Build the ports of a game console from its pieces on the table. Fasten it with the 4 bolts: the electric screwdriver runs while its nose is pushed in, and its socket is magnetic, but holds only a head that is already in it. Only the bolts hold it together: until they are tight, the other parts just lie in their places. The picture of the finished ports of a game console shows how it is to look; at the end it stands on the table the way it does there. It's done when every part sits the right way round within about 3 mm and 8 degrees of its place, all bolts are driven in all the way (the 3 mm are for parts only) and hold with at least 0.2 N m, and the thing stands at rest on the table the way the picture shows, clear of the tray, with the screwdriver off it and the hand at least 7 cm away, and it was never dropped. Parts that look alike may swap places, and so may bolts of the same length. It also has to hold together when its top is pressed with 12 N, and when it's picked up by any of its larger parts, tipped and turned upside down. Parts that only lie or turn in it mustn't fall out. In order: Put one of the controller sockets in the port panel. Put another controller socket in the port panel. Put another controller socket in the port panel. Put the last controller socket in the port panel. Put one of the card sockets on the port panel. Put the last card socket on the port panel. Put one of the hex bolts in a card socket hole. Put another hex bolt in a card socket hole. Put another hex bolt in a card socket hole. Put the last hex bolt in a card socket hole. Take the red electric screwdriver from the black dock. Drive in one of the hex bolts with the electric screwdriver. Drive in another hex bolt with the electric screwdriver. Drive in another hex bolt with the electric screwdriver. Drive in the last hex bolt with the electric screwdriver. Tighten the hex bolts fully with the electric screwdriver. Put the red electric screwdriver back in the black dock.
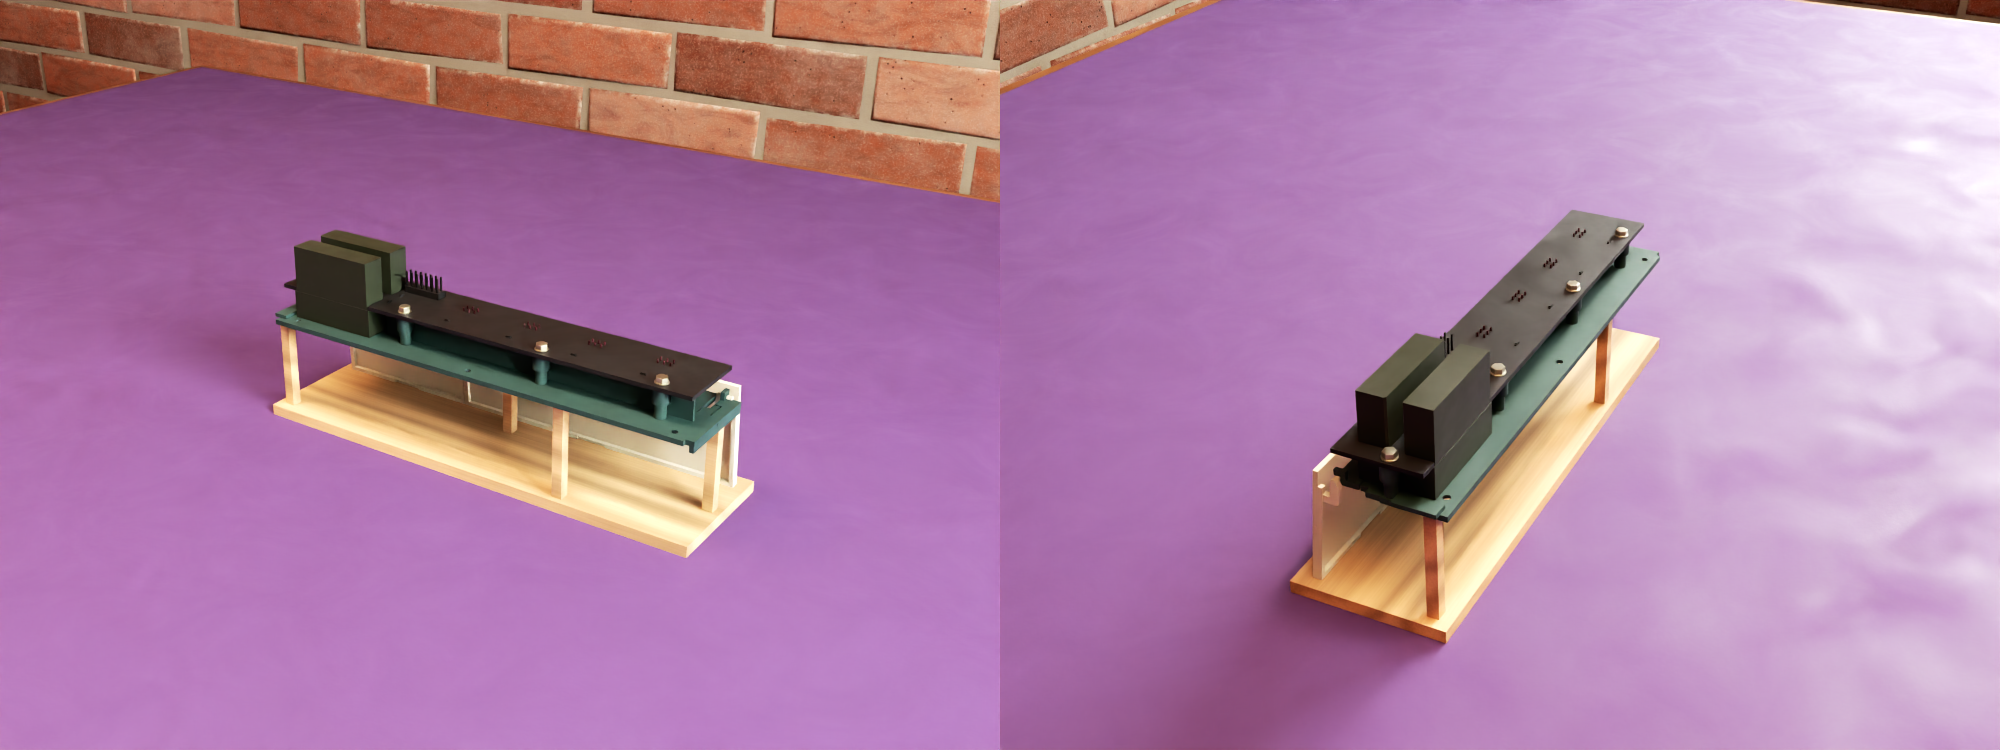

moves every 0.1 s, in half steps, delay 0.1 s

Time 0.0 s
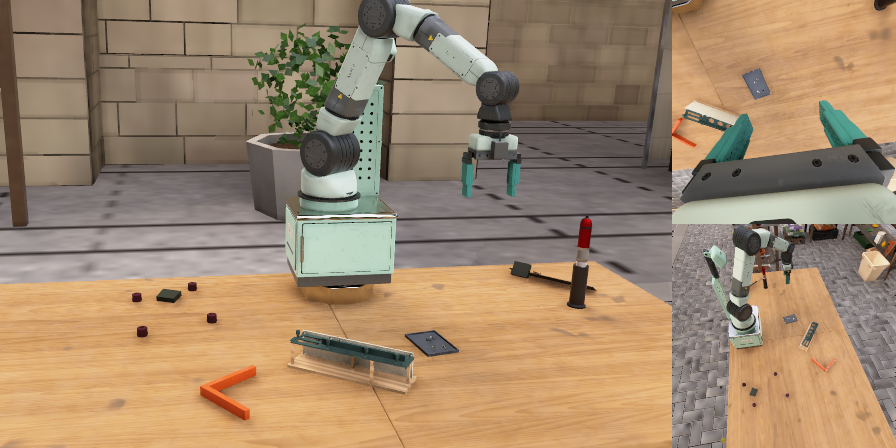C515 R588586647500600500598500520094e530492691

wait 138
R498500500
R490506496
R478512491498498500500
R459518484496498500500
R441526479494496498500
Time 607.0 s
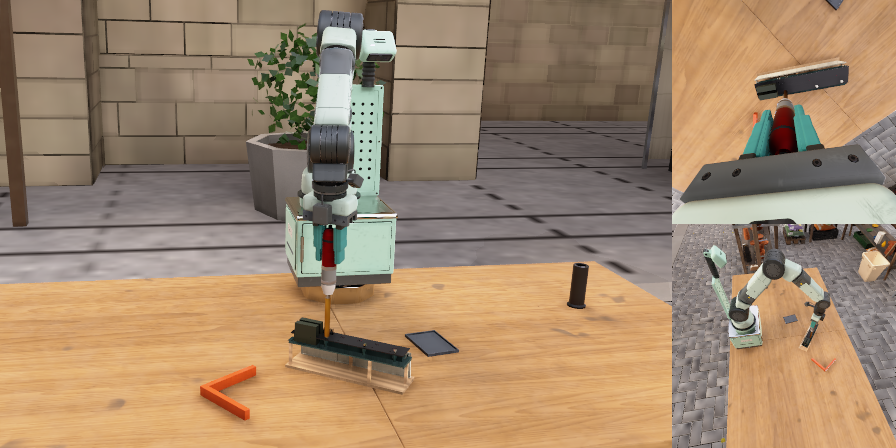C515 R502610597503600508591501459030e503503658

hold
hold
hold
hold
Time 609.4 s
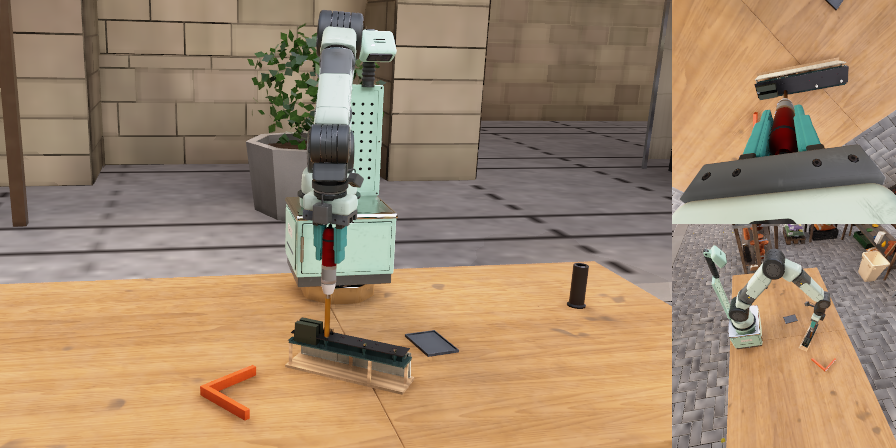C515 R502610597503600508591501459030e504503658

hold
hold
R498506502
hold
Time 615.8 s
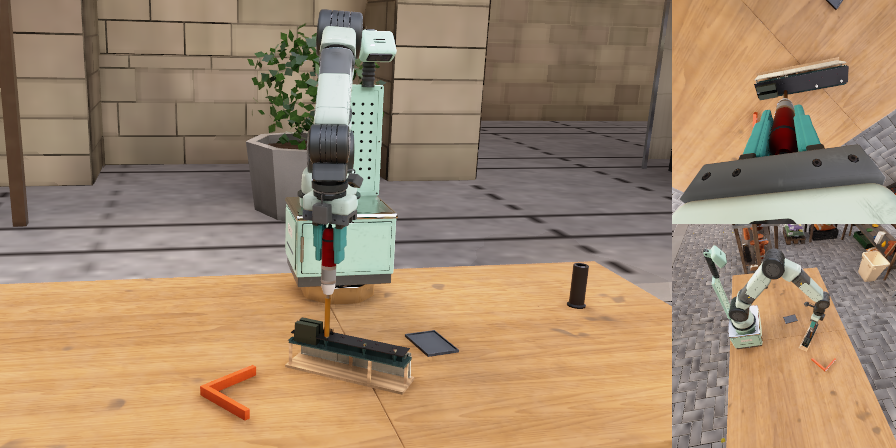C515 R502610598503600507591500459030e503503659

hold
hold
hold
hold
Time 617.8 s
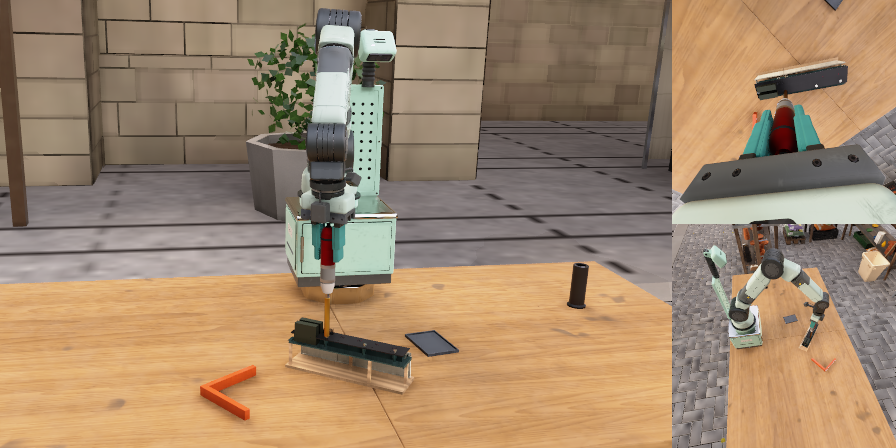C515 R501610598504600506591499459030e503502659

hold
R498508504
R498506506
hold
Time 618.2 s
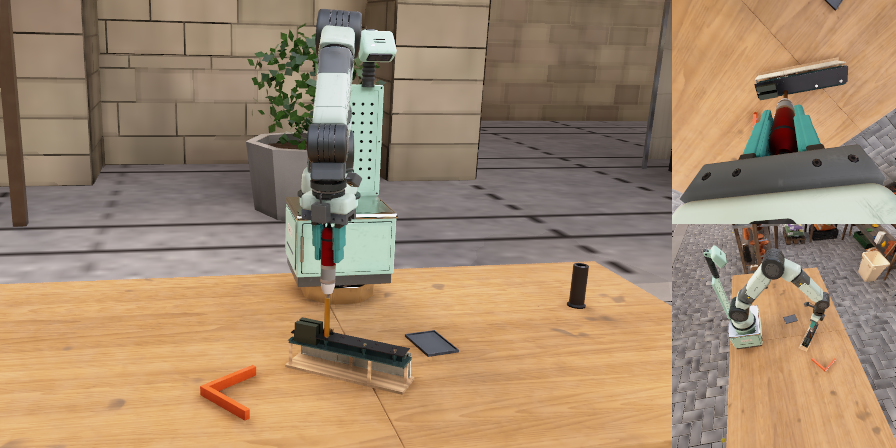C515 R501610598504600507591500459030e503502659

hold
hold
hold
hold
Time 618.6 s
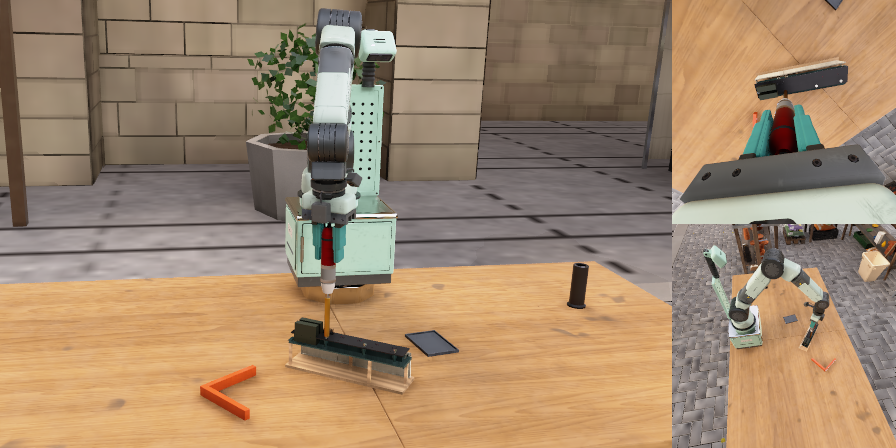C515 R501610598504600507591499459030e503502659

hold
hold
R496510504
R496514504
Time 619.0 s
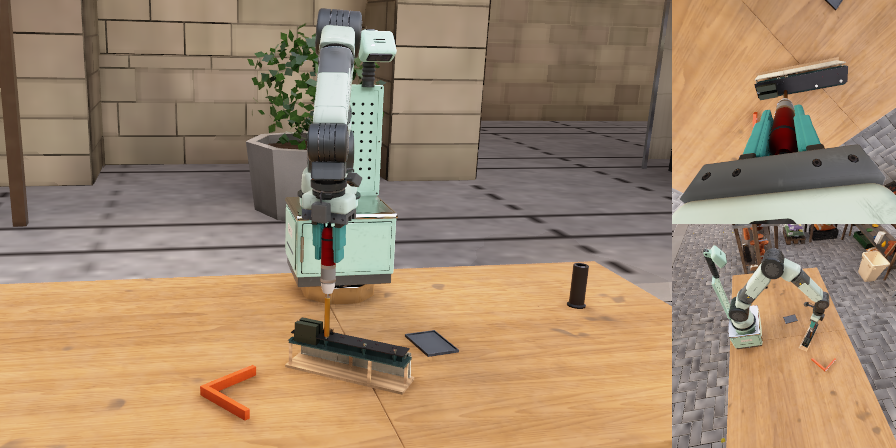C515 R501610598504600507591499459030e503502659

R498516506
R498518506
hold
hold
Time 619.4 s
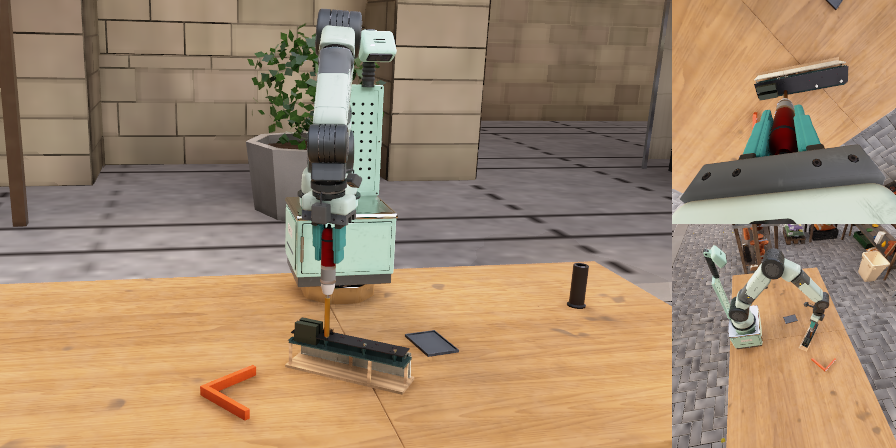C515 R501610598504600507591499459030e503502659

R498520506
hold
hold
hold
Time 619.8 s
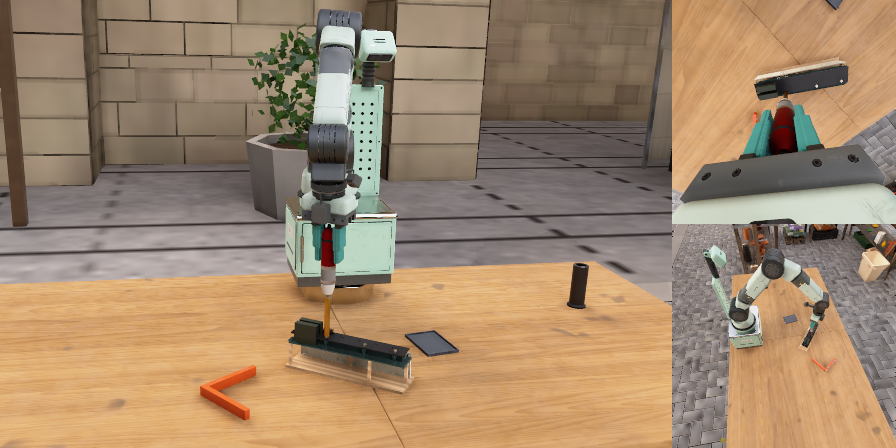C515 R501610598504600507591500459030e503502659

hold
R496522506
hold
R498520506
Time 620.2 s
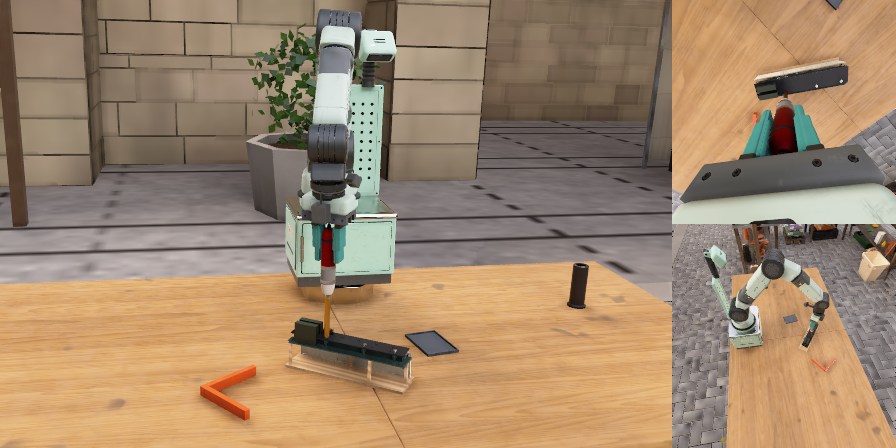C515 R501610598504600507591499459030e503502659

R498520506
hold
hold
hold
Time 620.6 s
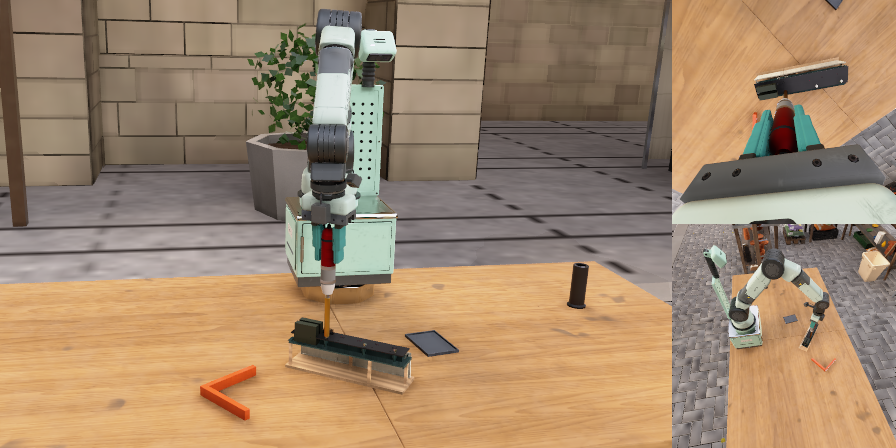C515 R501610598504600507591499459030e503502659

hold
R498522506
hold
R498520506
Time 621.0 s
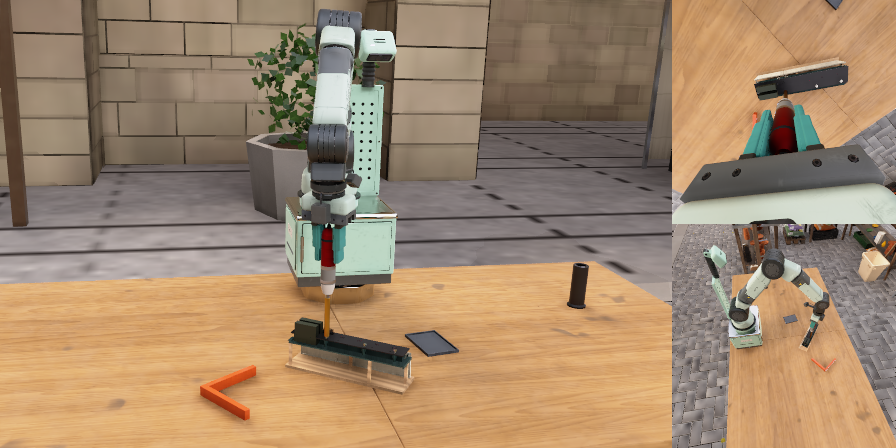C515 R501610598504600507591500459030e503502659

hold
hold
hold
hold
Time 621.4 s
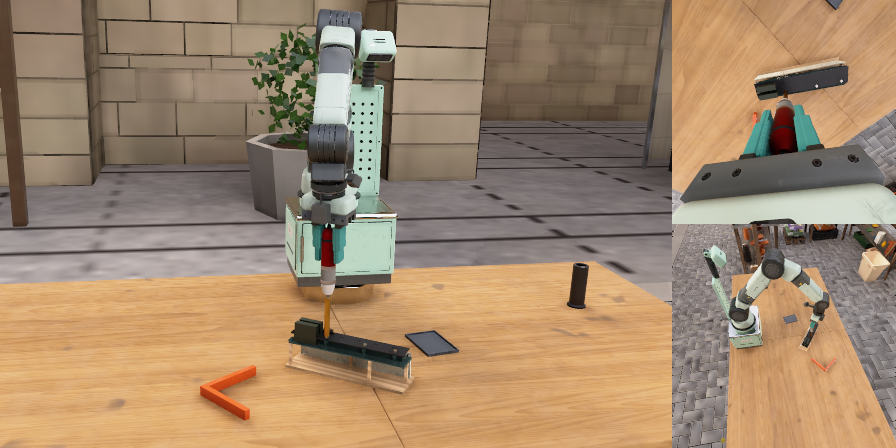C515 R501610598504600507591500459030e503502659

hold
hold
hold
hold
hold
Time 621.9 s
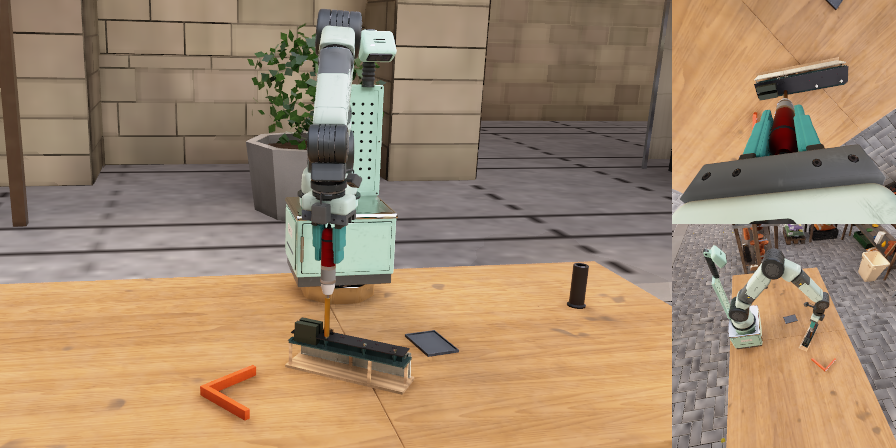C515 R501610598504600507591500459030e503502659

Re511510488
hold
hold
hold
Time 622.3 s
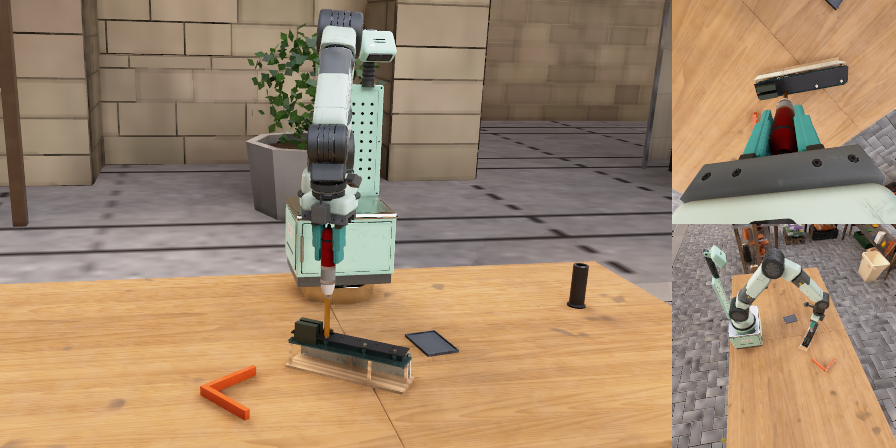C515 R501610598504600507591499459030e504503659

R496518506
R496512506
R496506508
R498500506
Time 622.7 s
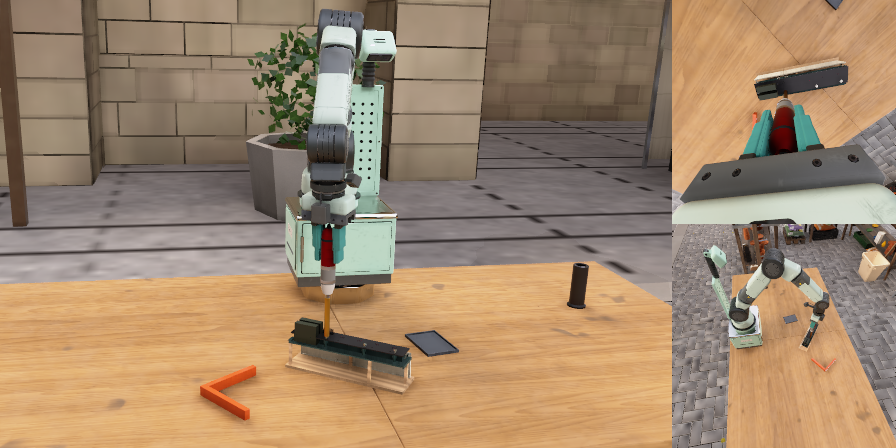C515 R501610598504600507591499459030e504502659

R498494506
R498492506
R496492504
R500490502
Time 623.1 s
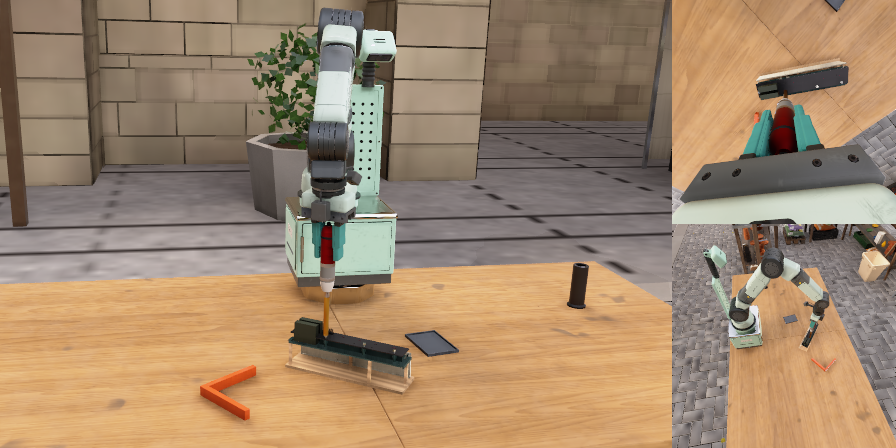C515 R501609599503600507591501459030e504502660

R500490500
hold
R500496498
hold
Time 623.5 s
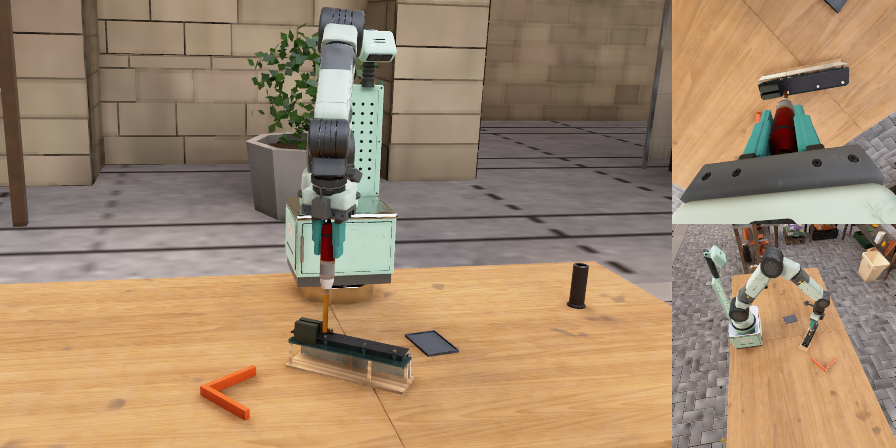C515 R501608599502600508591502459030e504502660

hold
hold
hold
hold
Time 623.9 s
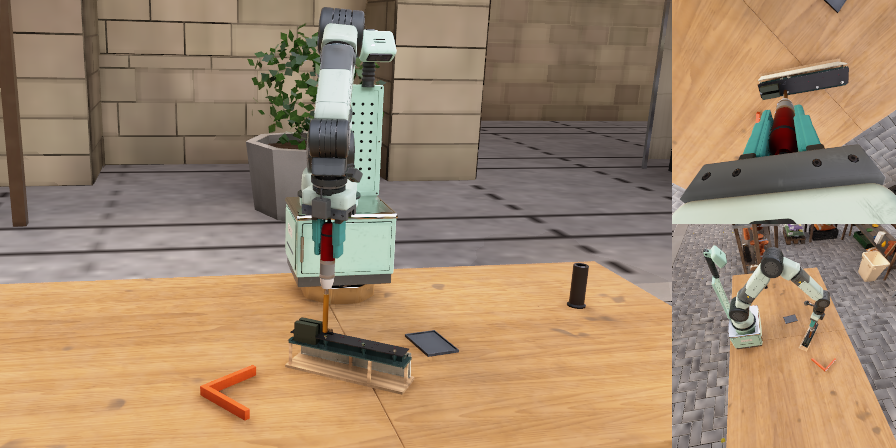C515 R501608599502600508591502459030e504502660

hold
hold
hold
hold
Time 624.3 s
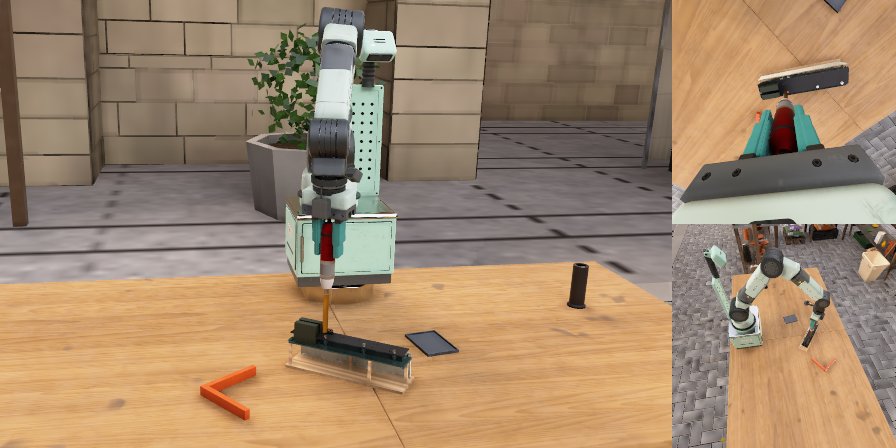C515 R501608599502600508591502459030e504502660

hold
hold
hold
hold
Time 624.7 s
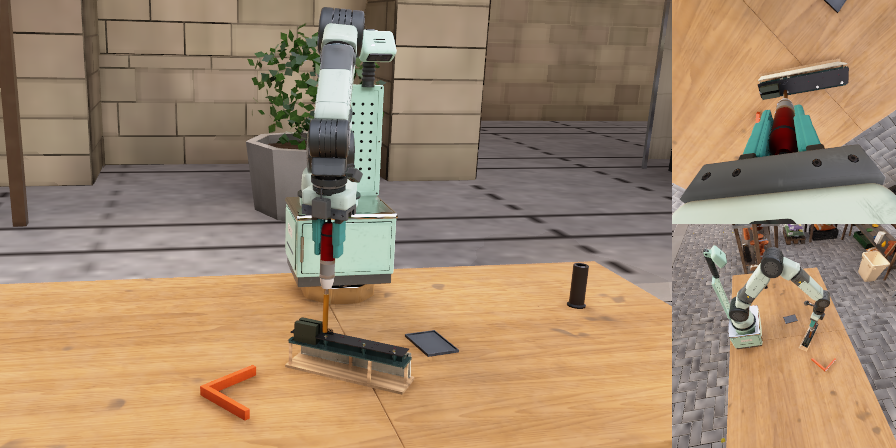C515 R501608599502600508591502459030e504502660

hold
hold
hold
hold
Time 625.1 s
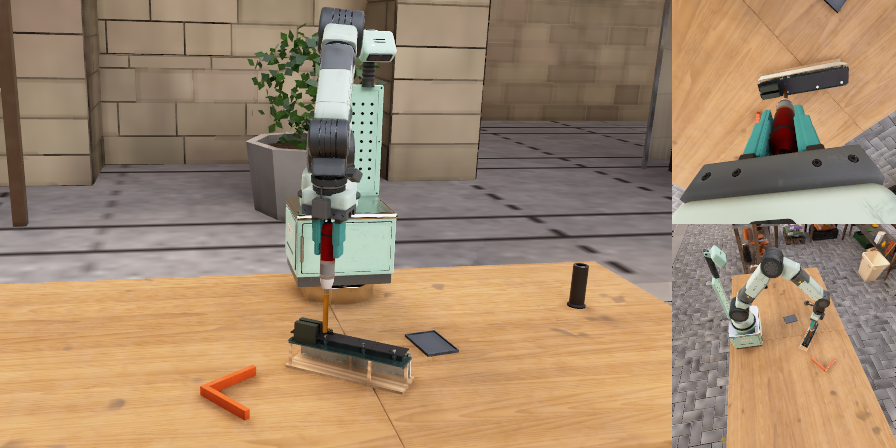C515 R501608599502600508591502459030e504502660

hold
hold
hold
hold
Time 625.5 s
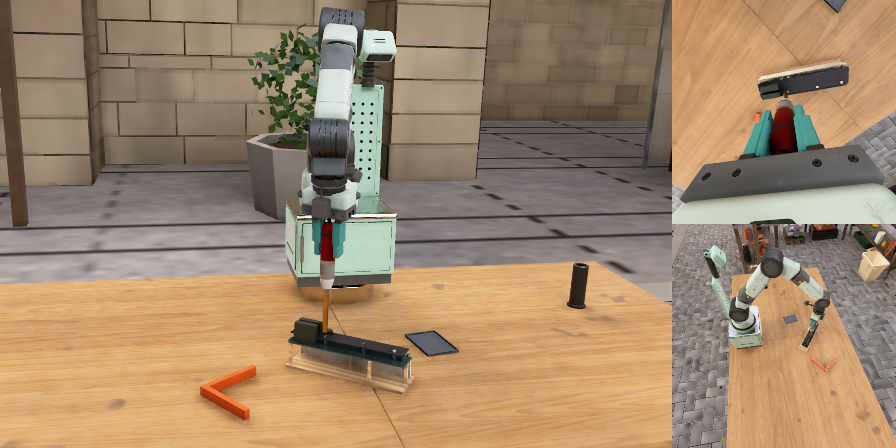C515 R501608599502600508591502459030e504502660

R502496500
R504492500
R508486498
R510482498
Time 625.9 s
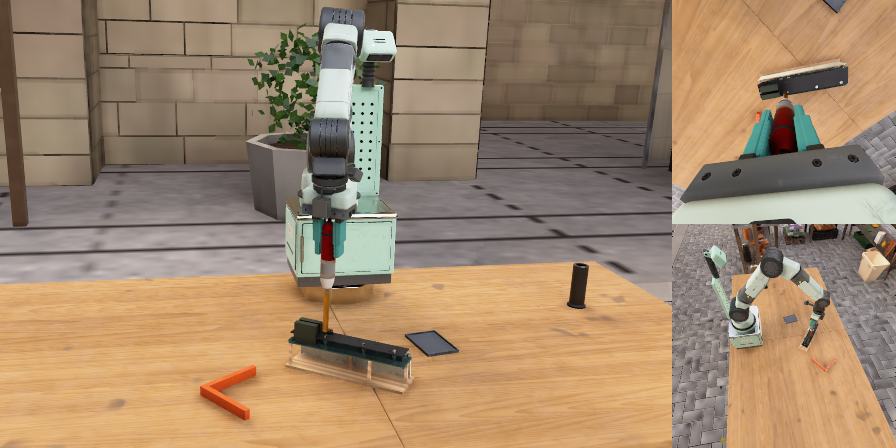C515 R501607599502600508591502459030e504501660

R512478501502500500500
R512482501
R510486500
R506492500
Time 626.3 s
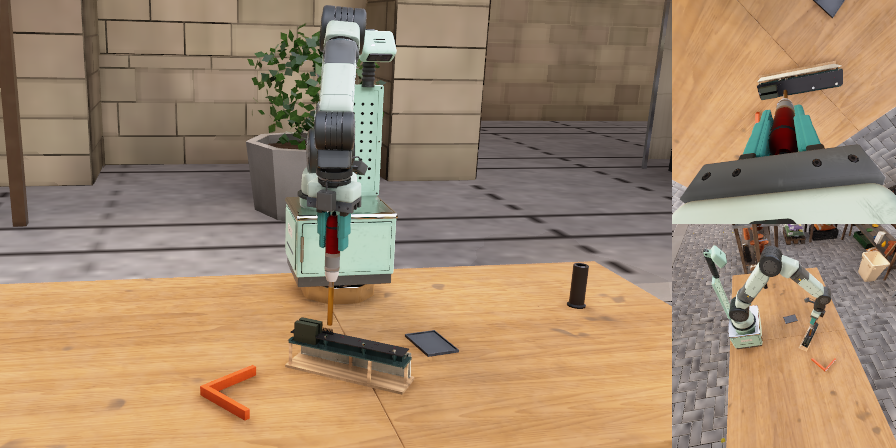C515 R504603599502600509591502459030e505501662

hold
hold
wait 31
R498500498
R492504498
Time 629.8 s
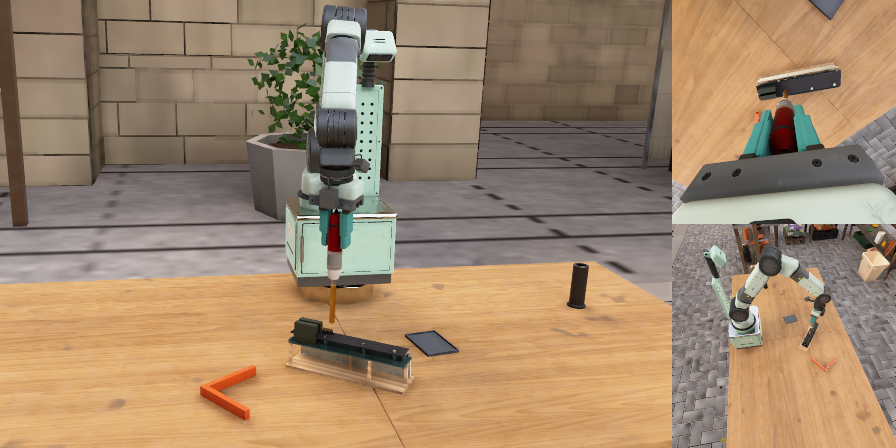C515 R504603599502600509591502459030e505500662

R488510495
R484518497498502500500
R486522497
R490522500498500500500
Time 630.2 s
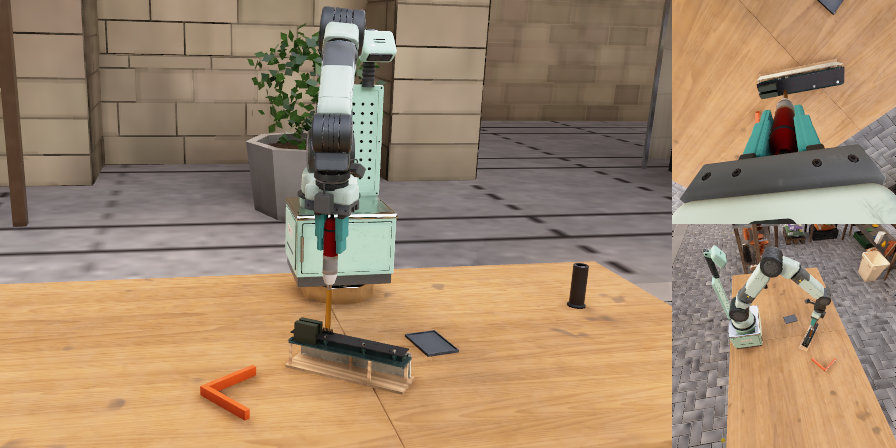C515 R502606598502600508591502458030e505501661

R498518500
R502512500
R502506500
R500504500
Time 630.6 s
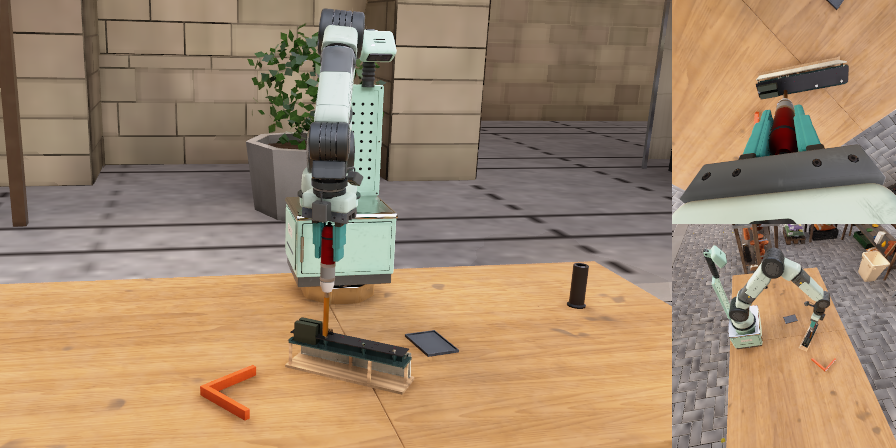C515 R501609598502600508591501458030e504502659

R498506502
R498508502
R500508502
R500508500
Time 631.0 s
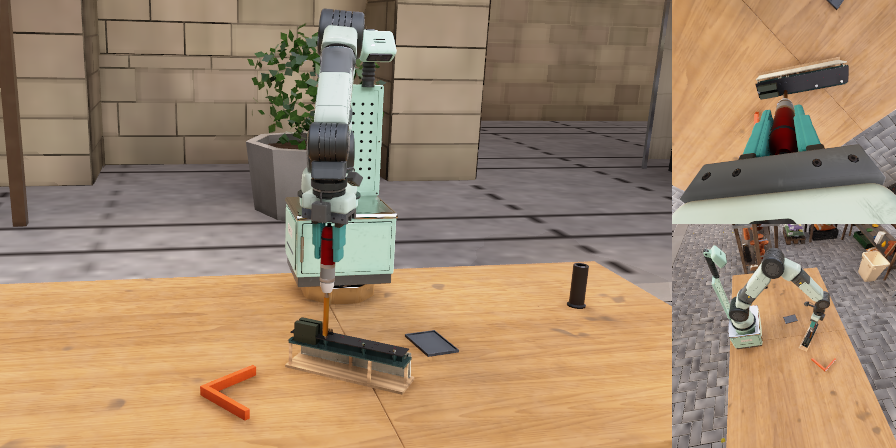C515 R501609598503600508591501459030e504502659

R500508500
hold
hold
hold
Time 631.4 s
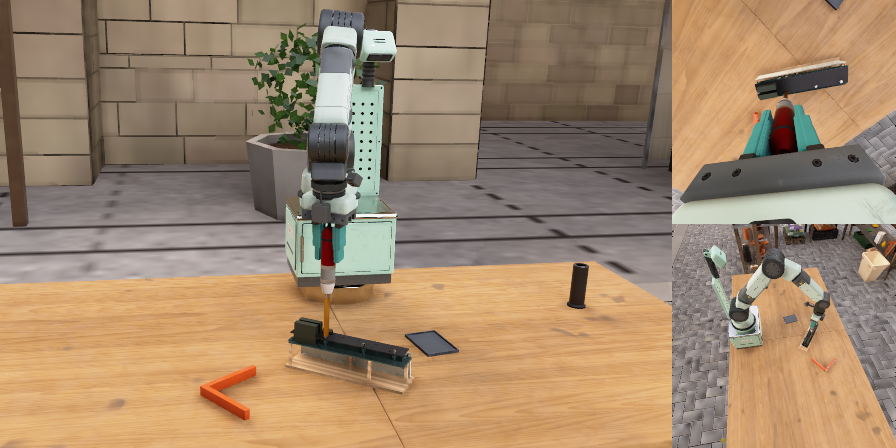C515 R501610598503600508591501458030e504503659

R498506502
hold
hold
hold
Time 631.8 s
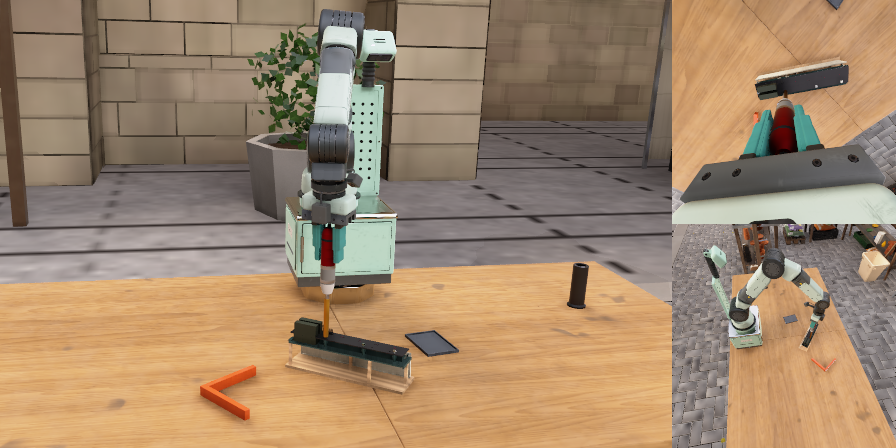C515 R501610598503600507591501459030e504503659

hold
R498506502
R498512502
R498516500
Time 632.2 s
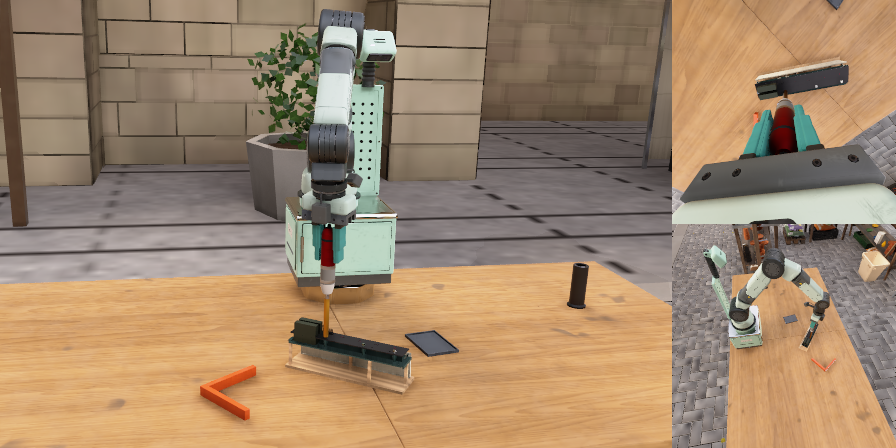C515 R501610598503600507591500459030e504503659

R498516500
R498516502
hold
R498518502
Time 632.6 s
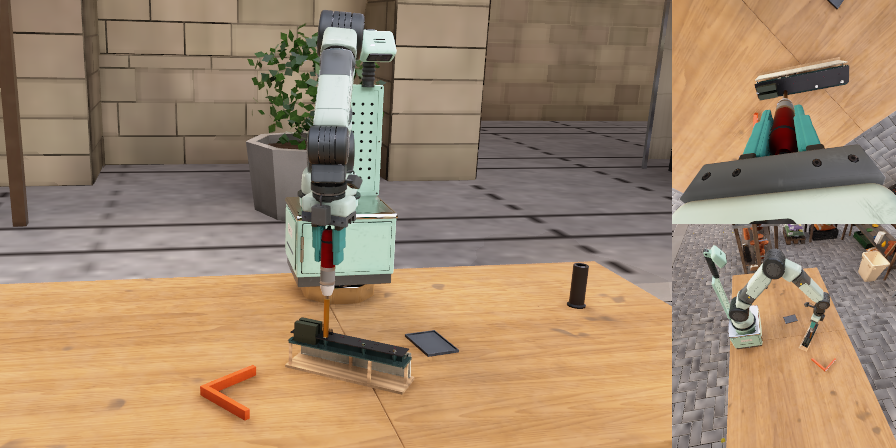C515 R501611598503600508591501459030e504503658

R498518502
R498520502
hold
hold
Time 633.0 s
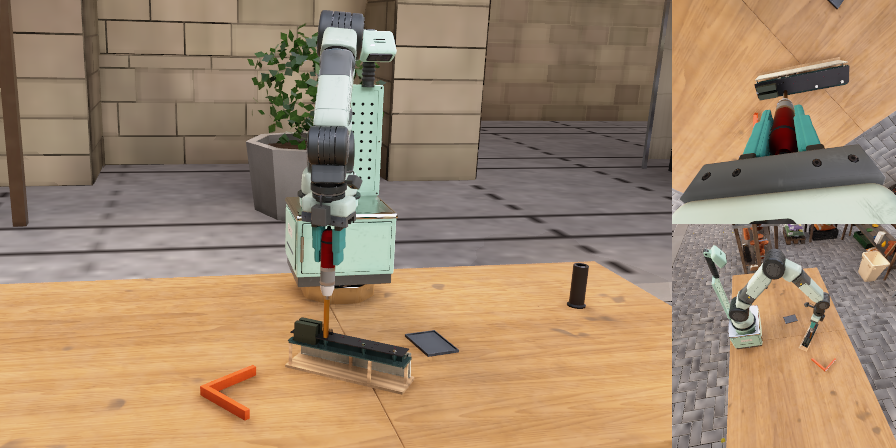C515 R501611598503600508591501459030e504503658

hold
hold
hold
hold
